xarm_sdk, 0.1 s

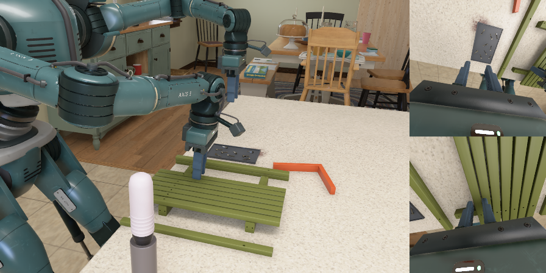R 447 45 48, -8 0 -100, 3 -100 0, 21. L 459 306 171, 0 0 -100, 2 -100 0, 34. Base. Camera 698 -715 452, -28 89 -36, 95 31 2
right.set_servo_cartesian([447.4, 45.2, 48.3, -179.8, 4.5, 1.6])
right.set_gripper_position(159)
left.set_servo_cartesian([459.2, 305.6, 170.9, -180.0, 0.1, 1.2])
left.set_gripper_position(264)
base.move(0.0, 0.0, 0.0)

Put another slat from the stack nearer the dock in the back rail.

right.set_servo_cartesian([447.4, 45.2, 49.3, -179.8, 4.5, 1.5])
right.set_gripper_position(245)
left.set_servo_cartesian([459.5, 305.7, 170.7, -179.9, 0.2, 1.2])
